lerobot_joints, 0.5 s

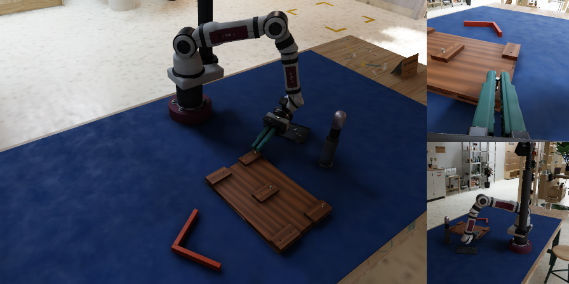R joints -44 68 97 -92 100 -44, 352 47 53, 30 -92 -24, -95 -31 0, 6. Camera 923 -510 741, -63 42 -65, 55 83 1
{"j1.pos": -44.0, "j2.pos": 68.1, "j3.pos": 97.2, "j4.pos": -92.1, "j5.pos": 100.0, "j6.pos": -44.1, "grip.pos": 8}

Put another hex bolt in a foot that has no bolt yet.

{"j1.pos": -44.0, "j2.pos": 69.2, "j3.pos": 96.4, "j4.pos": -92.0, "j5.pos": 99.7, "j6.pos": -43.7, "grip.pos": 0}
